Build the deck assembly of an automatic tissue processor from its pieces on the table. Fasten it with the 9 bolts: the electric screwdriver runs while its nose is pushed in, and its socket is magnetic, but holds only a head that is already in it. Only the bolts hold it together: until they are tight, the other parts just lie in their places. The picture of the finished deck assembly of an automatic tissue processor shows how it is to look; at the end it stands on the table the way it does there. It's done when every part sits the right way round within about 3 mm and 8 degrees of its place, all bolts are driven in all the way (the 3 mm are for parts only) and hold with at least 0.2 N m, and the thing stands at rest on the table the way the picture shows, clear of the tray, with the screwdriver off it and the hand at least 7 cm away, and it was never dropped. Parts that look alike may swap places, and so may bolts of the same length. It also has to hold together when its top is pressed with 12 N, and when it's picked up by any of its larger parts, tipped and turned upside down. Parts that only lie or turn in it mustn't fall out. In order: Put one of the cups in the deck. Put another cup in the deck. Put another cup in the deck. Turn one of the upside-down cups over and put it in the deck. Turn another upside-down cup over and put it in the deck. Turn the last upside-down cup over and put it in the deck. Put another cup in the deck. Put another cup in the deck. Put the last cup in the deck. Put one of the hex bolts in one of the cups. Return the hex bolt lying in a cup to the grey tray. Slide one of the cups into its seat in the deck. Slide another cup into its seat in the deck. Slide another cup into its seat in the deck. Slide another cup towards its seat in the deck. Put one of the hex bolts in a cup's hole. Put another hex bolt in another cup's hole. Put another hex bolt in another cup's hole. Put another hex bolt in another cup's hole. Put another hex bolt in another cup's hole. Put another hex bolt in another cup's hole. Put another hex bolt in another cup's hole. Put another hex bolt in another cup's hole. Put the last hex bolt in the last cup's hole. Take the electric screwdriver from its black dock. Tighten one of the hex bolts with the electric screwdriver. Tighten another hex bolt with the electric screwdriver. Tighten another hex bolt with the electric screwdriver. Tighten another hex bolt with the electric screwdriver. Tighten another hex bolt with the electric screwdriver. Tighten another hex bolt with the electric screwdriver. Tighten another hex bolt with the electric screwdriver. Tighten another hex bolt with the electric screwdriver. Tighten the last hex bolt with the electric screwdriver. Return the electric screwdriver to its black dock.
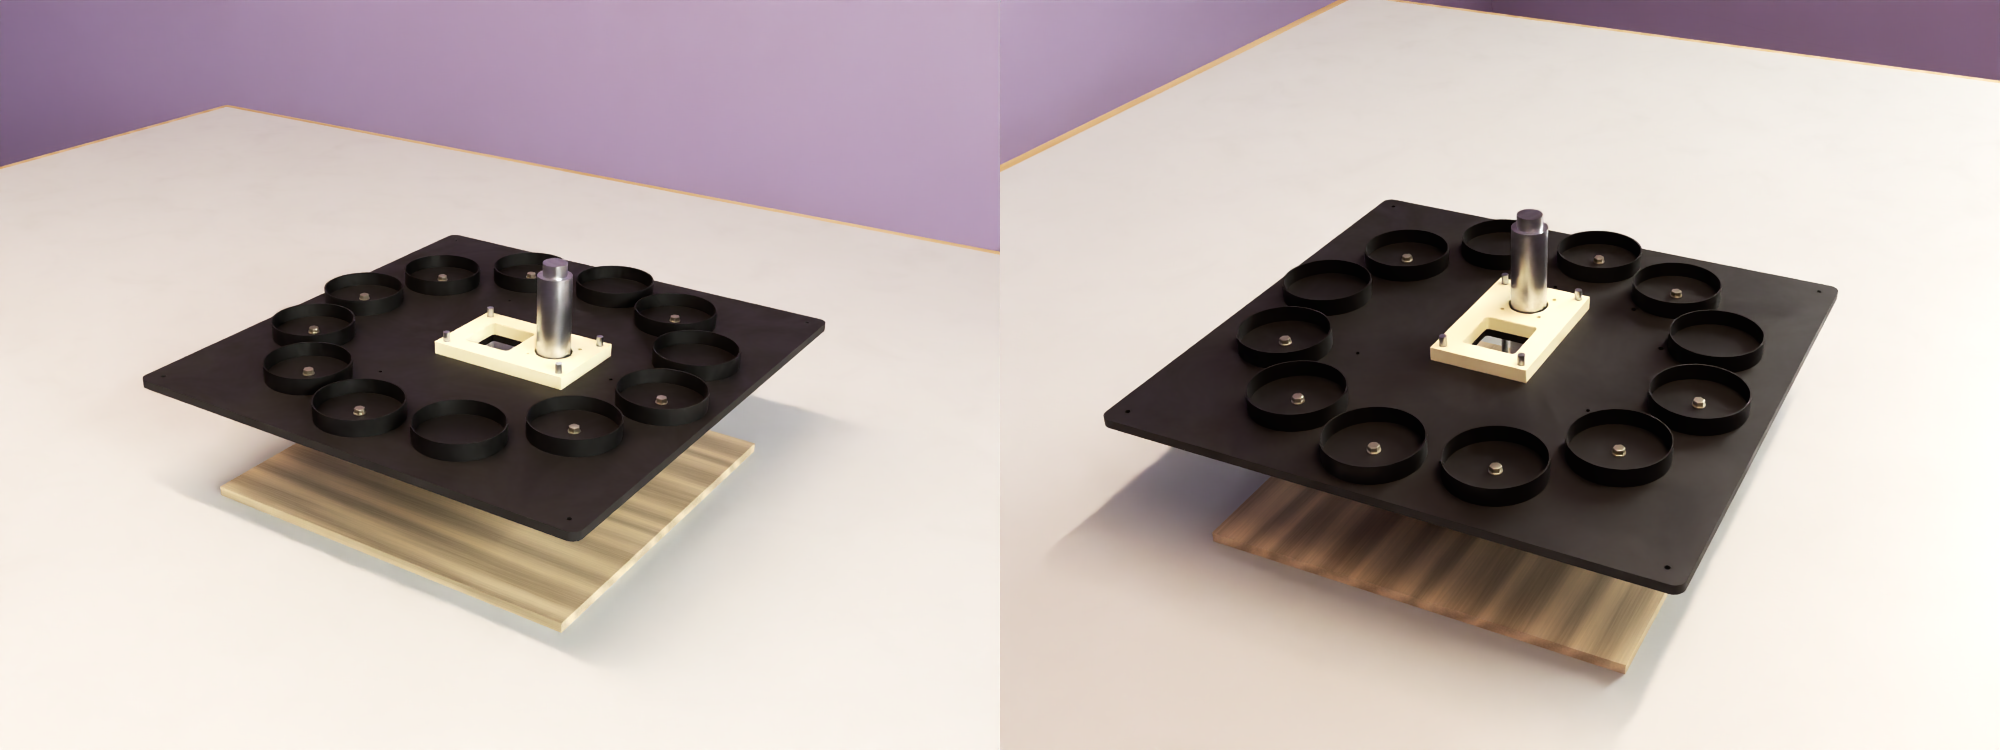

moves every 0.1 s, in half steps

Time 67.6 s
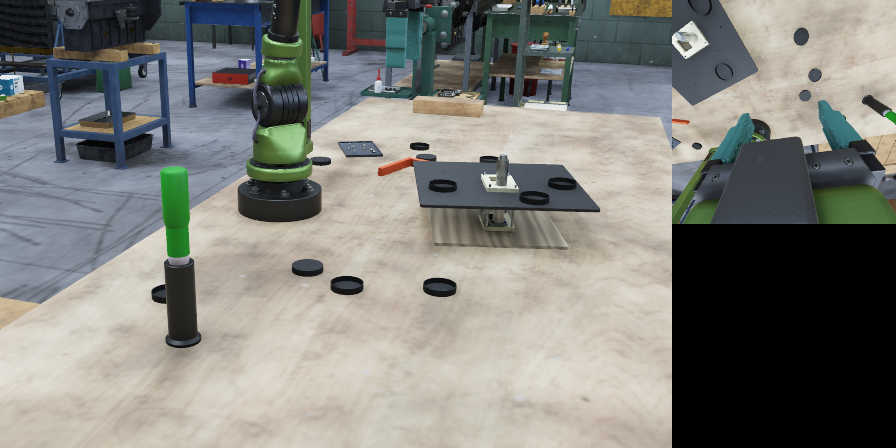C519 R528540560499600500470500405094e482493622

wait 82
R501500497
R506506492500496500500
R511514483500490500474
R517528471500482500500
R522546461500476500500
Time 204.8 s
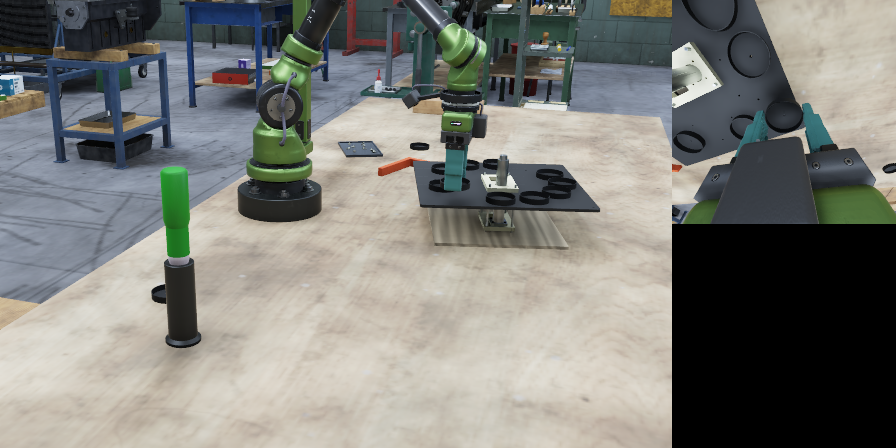C519 R555596583499600500473500404051e510501633

R533524541
R519524525500502500500
R510522511
R503516503
R500510500
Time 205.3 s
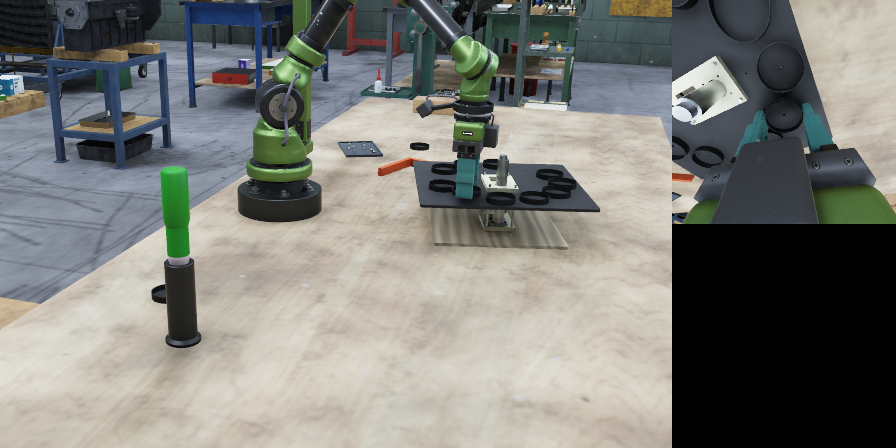C519 R561601589499600500471500404051e514504637

R500506500
hold
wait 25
R500500500500500500515
R500500500500500500512
hold
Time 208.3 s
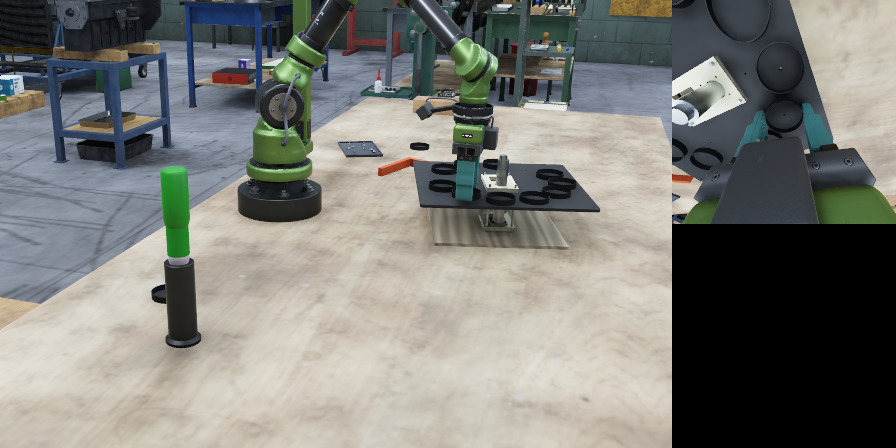C519 R561602589499600500471500404056e515504636

hold
hold
R500496500
R500490500
R500486500
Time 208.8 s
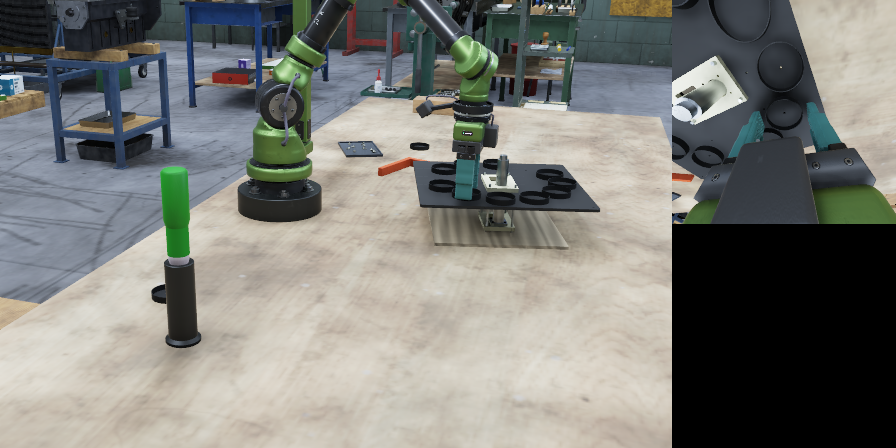C519 R561601590499600500471500404063e514503636

R497482497499502498500
R491476492
R481478481500504500505
R465486466501508502500
R448492452500512500500
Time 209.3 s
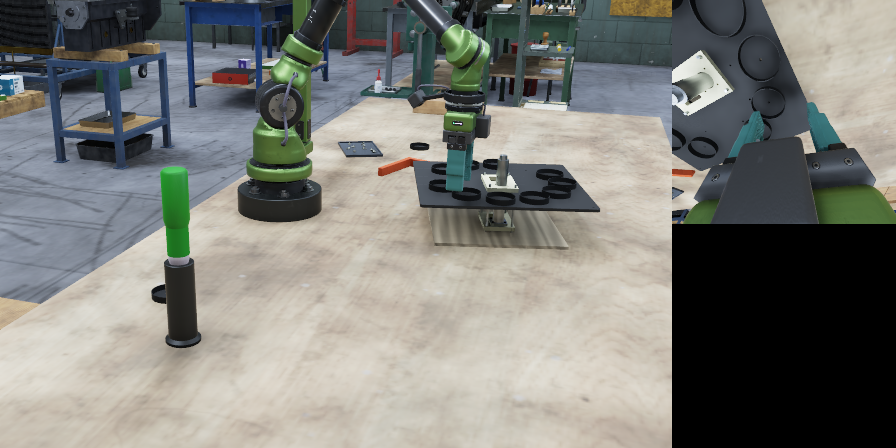C519 R556596585500600500467500406063e510501635

R432498443500516500500
R425504437500516500500e490496478
R424506437500516500500
R422508440500516500500
R419508441500518500500
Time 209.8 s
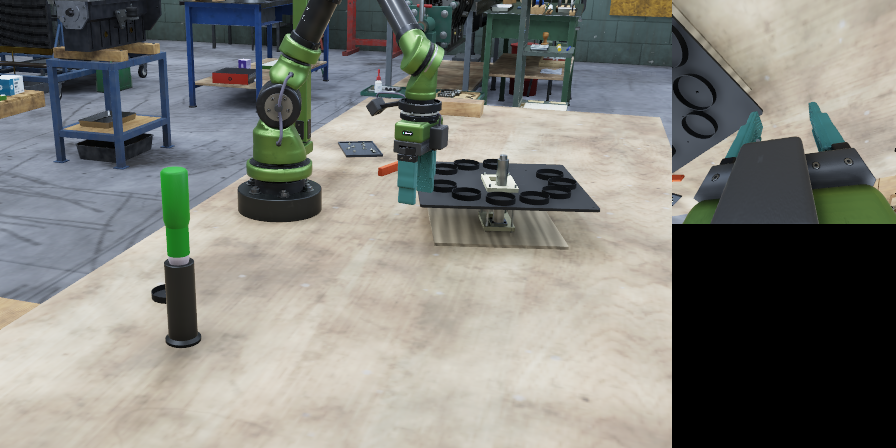C519 R534597567500600500452500412068e506499628

R417510442501518502500
R417510444499516503500
R416510446498516501500
R415510449500516500500
R413512450500516500500e507512459
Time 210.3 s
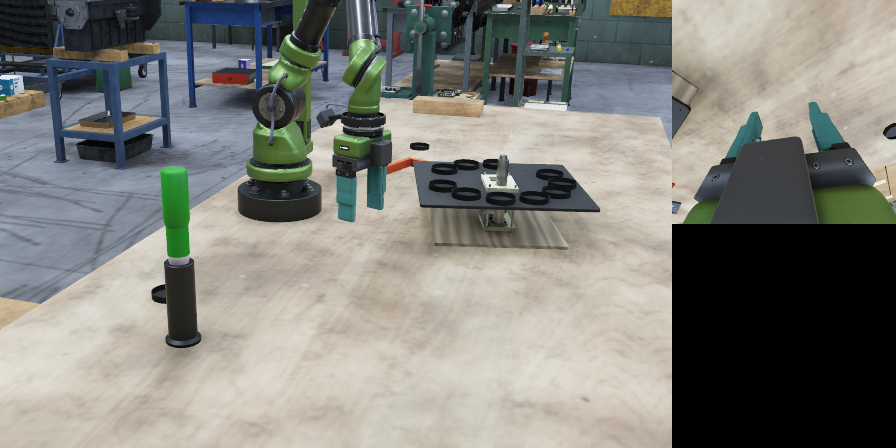C519 R512600554500600500439500420068e505500618

R411514450498516501500
R409516451498516501500
R410516455500516500500
R409516457500516500500
R409518462499514503500
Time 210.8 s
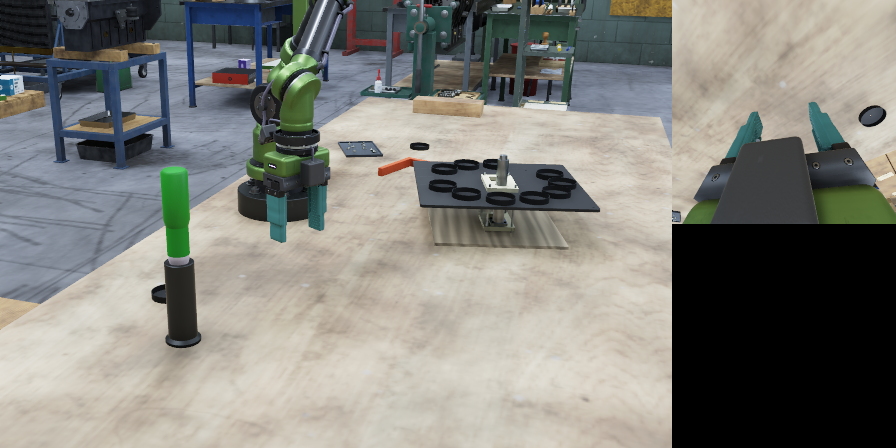C519 R485604540500600500427501432068e504505603

R409518463499514503500
R410520465500516500500
R408522466500516500500
R409524468498516501500e475532439
R409524470498516501500
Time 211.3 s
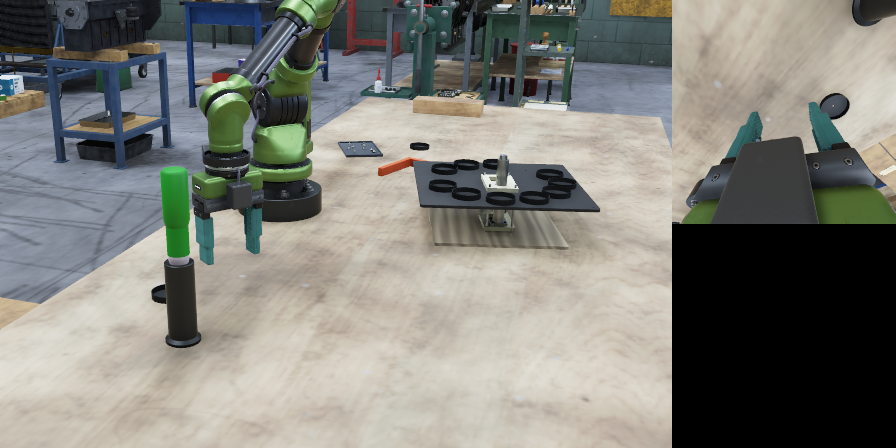C519 R460611531500600500418500443068e498512587

R410522472498516501500
R418522475500514500500
R430522482500512500500
R445522487498510501500
R468516492
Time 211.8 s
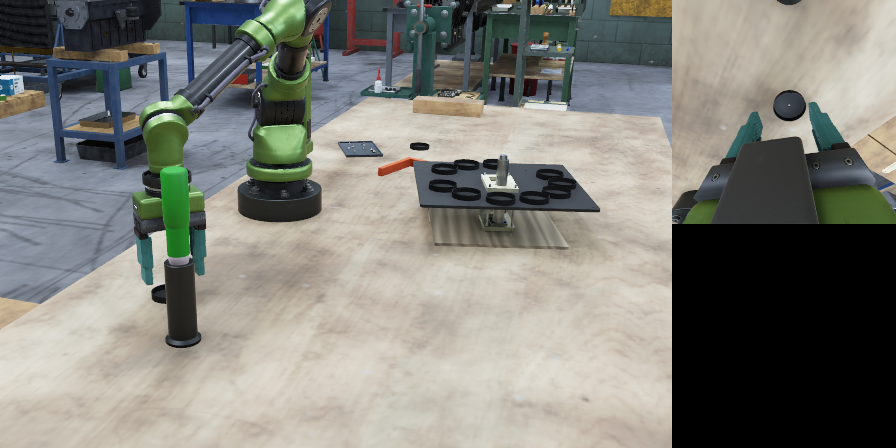C519 R440617526500600500412500453068e487520574

R486510496
R495504498
hold
R500500500
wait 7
R500504500
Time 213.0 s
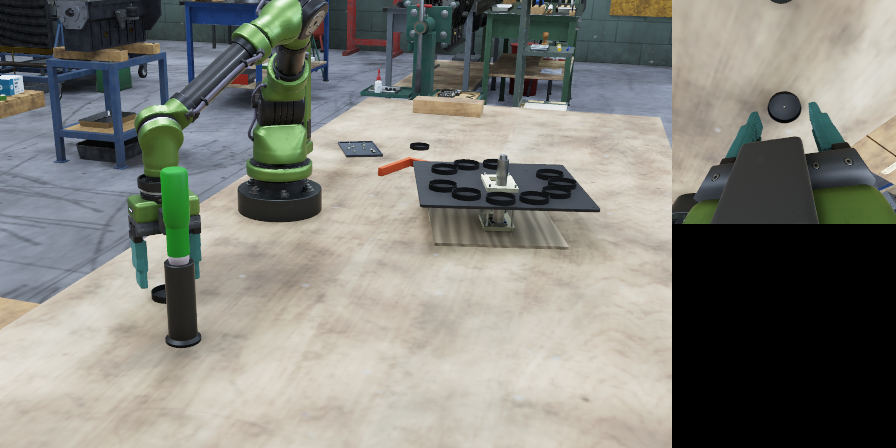C519 R439618525500600500412500453068e486521573

R498514501500502500500e509514490
R498520501
R500520500e511520488
R499518498
R500514500
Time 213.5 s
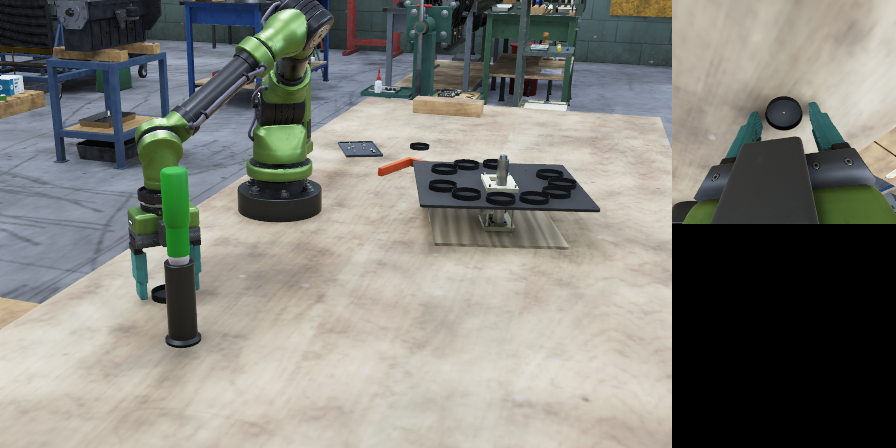C519 R439622525500600500411500454068e488526570

R500510500
hold
R500502500
R500500500500500500460
R500500500500500500460
R500500500500500500460
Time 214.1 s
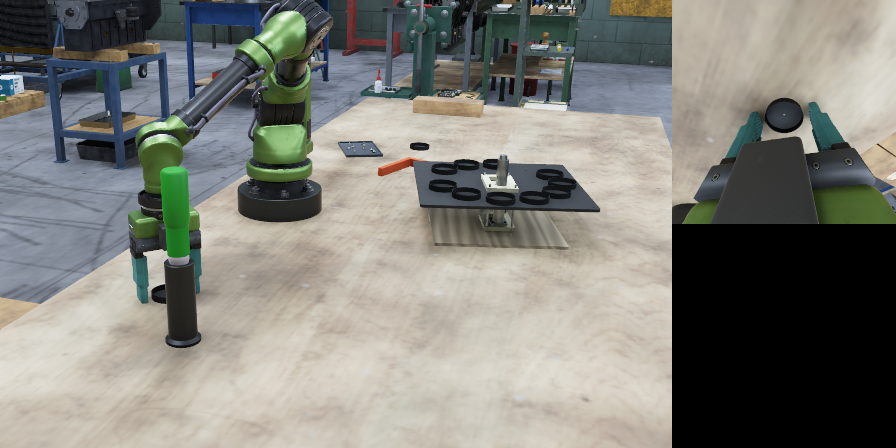C519 R439624525500600500411500454068e488526570

hold
R500500500500500500460
R500500500500500500490
R500500500500500500490
R500500500500500500490
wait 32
R500498500
R500496500
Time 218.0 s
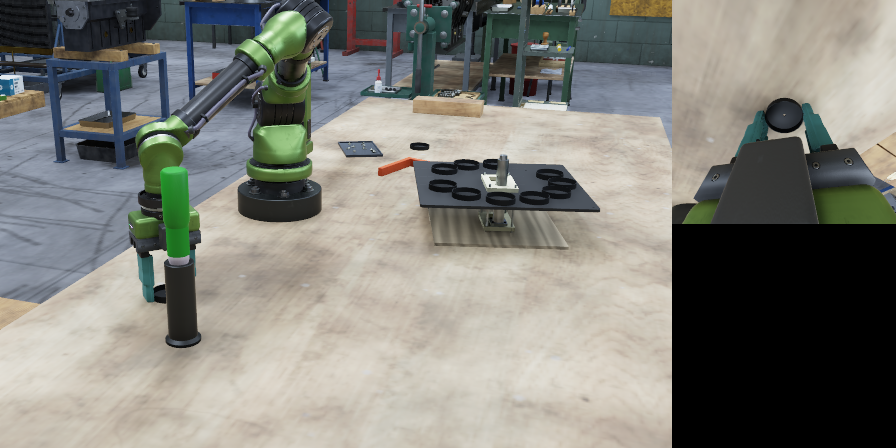C519 R439623525500600500411500454051e488526570

R499490498
R499484498
R505480502500496500500
R515476506500492500500
R529472511500484500500
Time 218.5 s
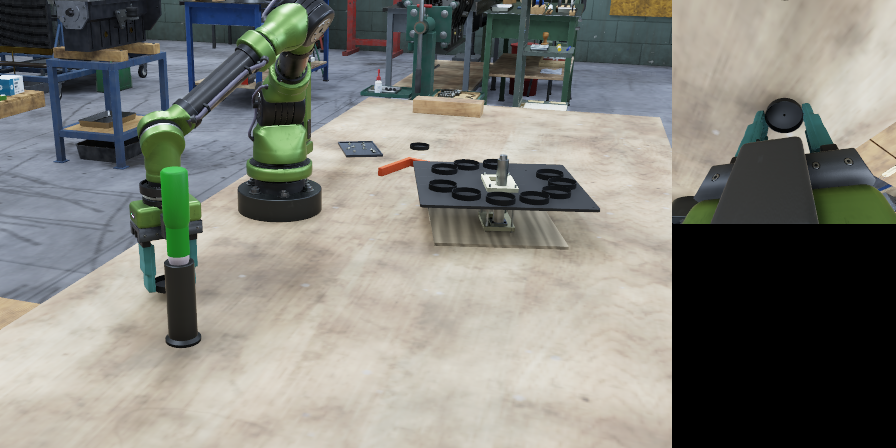C519 R440619526500600500413500451051e489523572

R549468519502474499500
R567466528502464499500e534458550
R580466536501456502500
R586466542501450502500
R588470546502450499500
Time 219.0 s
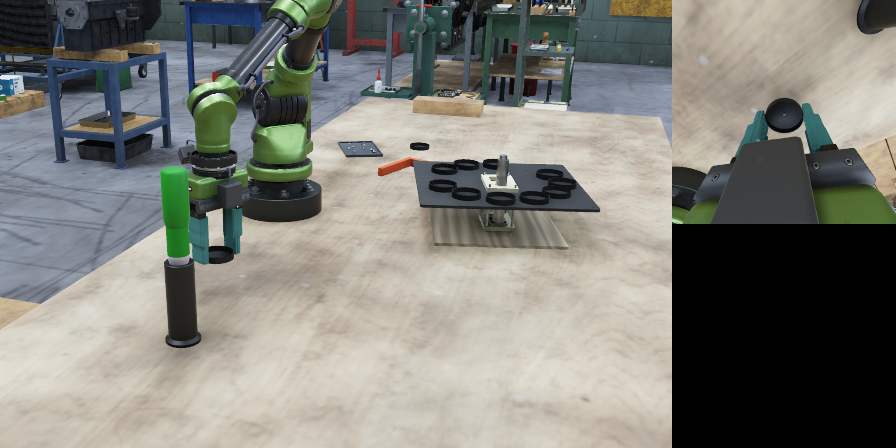C519 R459610534499600500436499423051e497511588

R586472547502450499500
R586472549502450499500
R586474553500450500500
R583480556500450500500
R581482559502450499500
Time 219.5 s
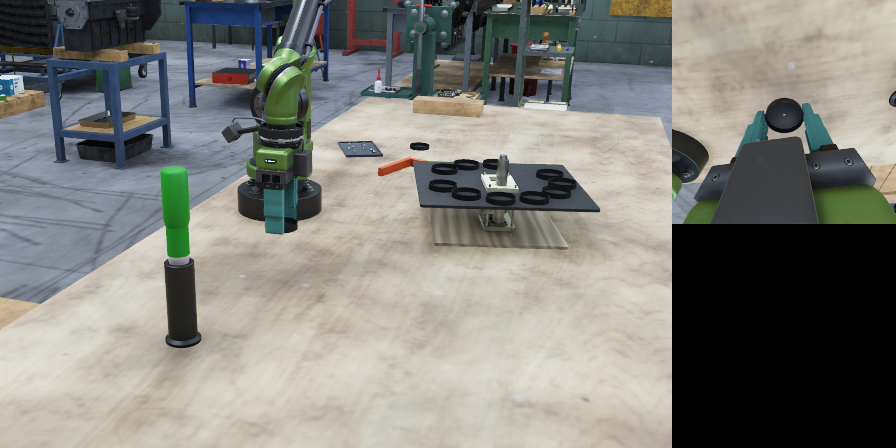C519 R483603548499600499479499402051e496499609

R584480560502450499500
R583482563502448499500
R580484566502448499500
R576486567501450497500
R574488568501450497500
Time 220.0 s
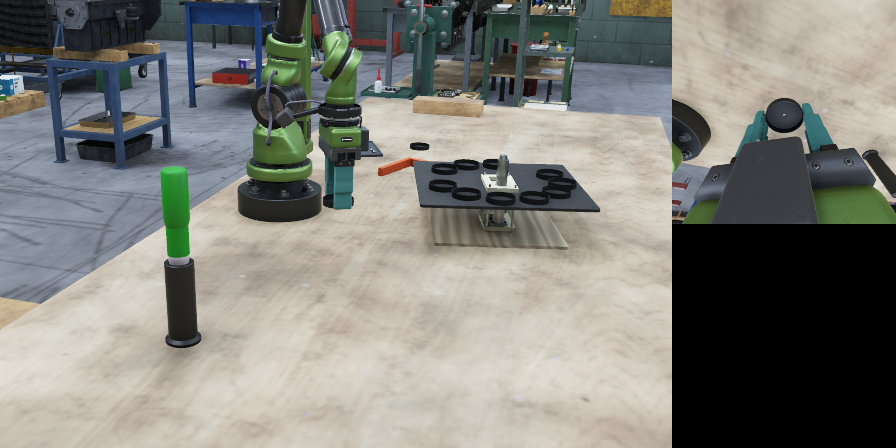C519 R503598563500600500523500403051e485493624

R575490570500448500500
R575490571500446500500
R574492574502446499500
R574492574502446499500
R571494577500444500500
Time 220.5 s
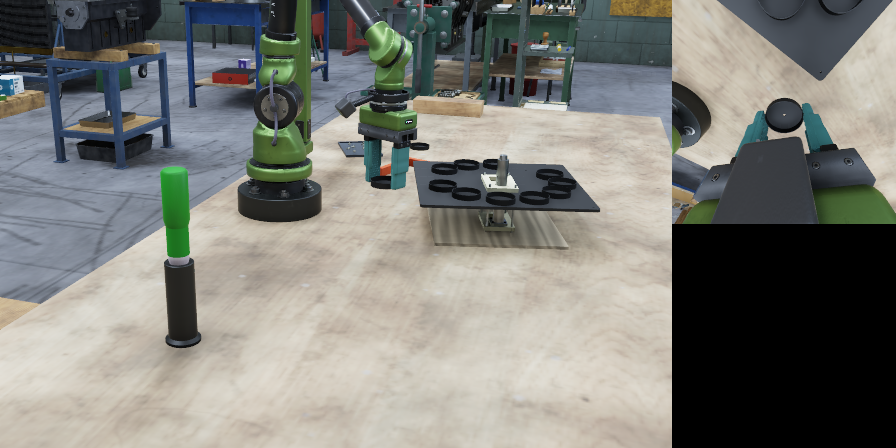C519 R524596583500600500568500427051e480493628

R568498580500444500500
R566502581502444499500
R566506581502442499500
R561508579501444497500
R551512574501450497500
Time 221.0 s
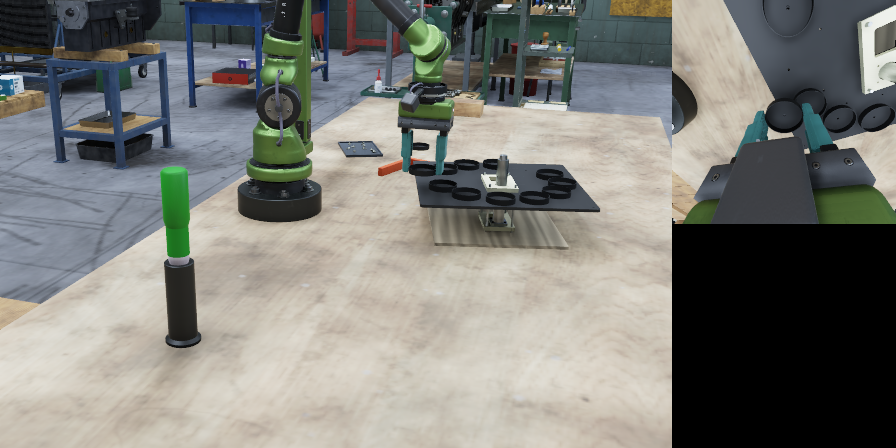C519 R544596607500600500598500478051e486493630

R539516558502460499500
R526520540500474500500
R513520521500486500500
R505518509502494499500e514504510
R501514502
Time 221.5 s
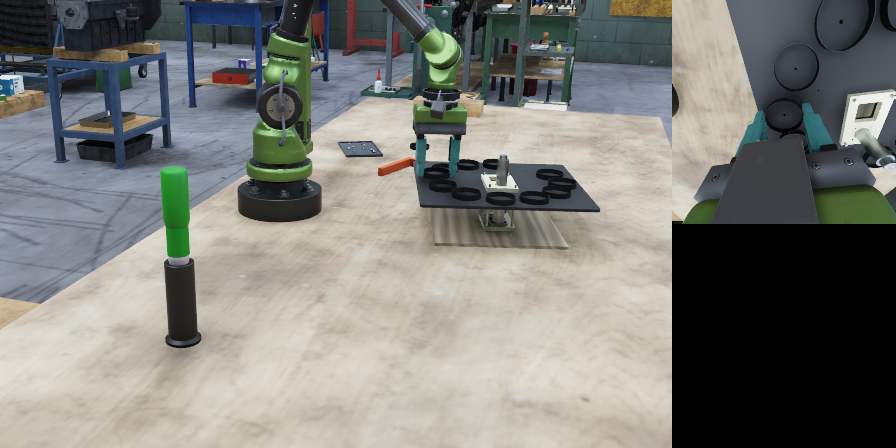C519 R550601617500600500600500501051e493494633

R498510501
hold
R499502498
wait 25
R500500500500500500514
R500500500500500500512
